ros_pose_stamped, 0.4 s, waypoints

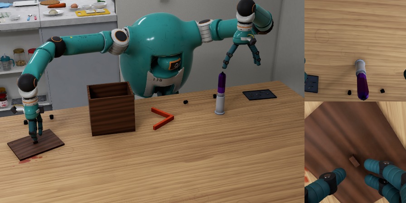R 471 -661 808, 0 0 -100, -98 22 0, 24, tips 0 -21 145, 12 20 147, -12 20 147. L 541 205 1049, 0 0 -100, 0 -100 0, 126, tips 0 75 145, 12 -74 147, -12 -74 147. Base. Camera 1937 -558 1650, -86 23 -45, 26 96 -1
right_pose: {position: {x: 0.4710, y: -0.6614, z: 0.8084}, orientation: {x: -0.625, y: 0.781, z: 0.001, w: 0.001}}
right_gripper: {position: 0.0240}
right_thumb: {thumb_x: 0.0000, thumb_y: -0.0212, thumb_z: 0.1453}
right_index: {index_x: 0.0115, index_y: 0.0199, index_z: 0.1467}
right_middle: {middle_x: -0.0115, middle_y: 0.0199, middle_z: 0.1467}
left_pose: {position: {x: 0.5409, y: 0.2053, z: 1.0495}, orientation: {x: -1.000, y: -0.001, z: -0.002, w: 0.002}}
left_gripper: {position: 0.1261}
left_thumb: {thumb_x: 0.0000, thumb_y: 0.0751, thumb_z: 0.1454}
left_index: {index_x: 0.0115, index_y: -0.0741, index_z: 0.1465}
left_middle: {middle_x: -0.0115, middle_y: -0.0741, middle_z: 0.1465}
base: {forward: 0.0000, left: 0.0000, turn_left: 0.000}

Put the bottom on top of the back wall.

right_pose: {position: {x: 0.4700, y: -0.6630, z: 0.7922}, orientation: {x: -0.625, y: 0.781, z: 0.001, w: 0.000}}
right_gripper: {position: 0.0241}
right_thumb: {thumb_x: 0.0000, thumb_y: -0.0215, thumb_z: 0.1450}
right_index: {index_x: 0.0115, index_y: 0.0205, index_z: 0.1461}
right_middle: {middle_x: -0.0115, middle_y: 0.0205, middle_z: 0.1461}
left_pose: {position: {x: 0.5409, y: 0.2053, z: 1.0494}, orientation: {x: -1.000, y: -0.001, z: -0.002, w: 0.003}}
